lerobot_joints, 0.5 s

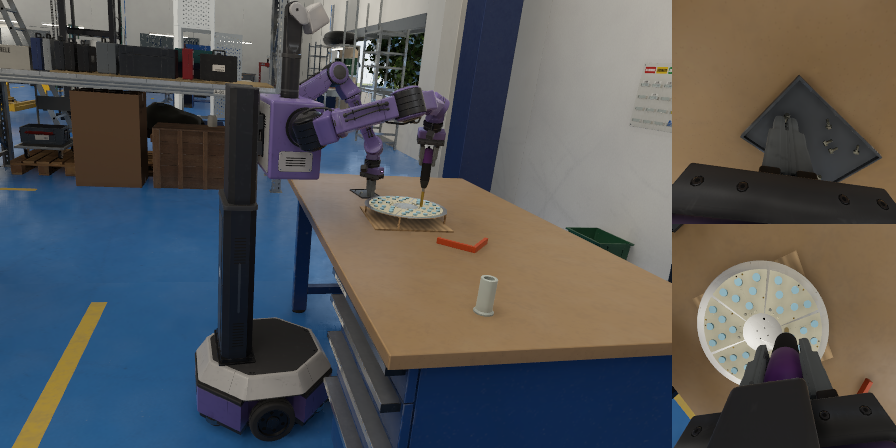R joints 114 26 71 83 -39 -88 8, 562 -58 226, 8 20 -98, 94 -35 0, 35. L joints 131 15 4 104 -27 -31 65, 496 293 16, 6 4 -100, -58 82 0, 2. Torso joints 686. Base. Camera -311 -1701 523, 30 91 -29, 95 -29 8
{"right_j1.pos": 114.2, "right_j2.pos": 26.2, "right_j3.pos": 71.4, "right_j4.pos": 83.5, "right_j5.pos": -38.5, "right_j6.pos": -88.0, "right_j7.pos": 8.4, "right_grip.pos": 38, "left_j1.pos": 131.2, "left_j2.pos": 15.1, "left_j3.pos": 4.0, "left_j4.pos": 104.4, "left_j5.pos": -26.6, "left_j6.pos": -31.1, "left_j7.pos": 64.8, "left_grip.pos": 2, "t1.pos": 685.6, "forward.pos": 0.0, "left.pos": 0.0, "turn_left.pos": 0.0}

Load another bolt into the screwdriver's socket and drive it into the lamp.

{"right_j1.pos": 112.9, "right_j2.pos": 26.1, "right_j3.pos": 71.9, "right_j4.pos": 83.4, "right_j5.pos": -39.8, "right_j6.pos": -87.8, "right_j7.pos": 8.5, "right_grip.pos": 0, "left_j1.pos": 137.0, "left_j2.pos": 18.8, "left_j3.pos": 6.2, "left_j4.pos": 105.3, "left_j5.pos": -20.5, "left_j6.pos": -42.1, "left_j7.pos": 64.5, "left_grip.pos": 0, "t1.pos": 685.4, "forward.pos": -0.1, "left.pos": 0.0, "turn_left.pos": 0.0}
